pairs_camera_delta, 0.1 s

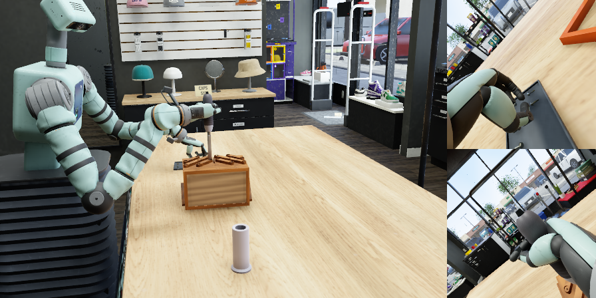R -29 -138 1384, 38 -24 90, 93 7 -37, 0, tips 11 46 98, 17 26 96, 5 35 64. L -100 51 1769, 18 95 24, -97 21 -12, 0, tips 15 -30 91, 15 -49 92, 5 -37 62. Base. Camera 543, -3 -96 -27

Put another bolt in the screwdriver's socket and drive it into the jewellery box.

R: position x=+0 y=+3 z=+1 rotation rx=-0.2 ry=-0.1 rz=+0.1 thumb thumb_x=+9 thumb_y=+13 thumb_z=-7 index index_x=+2 index_y=-8 index_z=-6 middle middle_x=+0 middle_y=+0 middle_z=-3 | L: position x=+0 y=+0 z=+0 thumb thumb_x=-1 thumb_y=+0 thumb_z=+0 index index_x=+0 index_y=+0 index_z=+0 middle middle_x=+0 middle_y=+0 middle_z=+0 | base forward=+0 left=+0 turn_left=+0.0
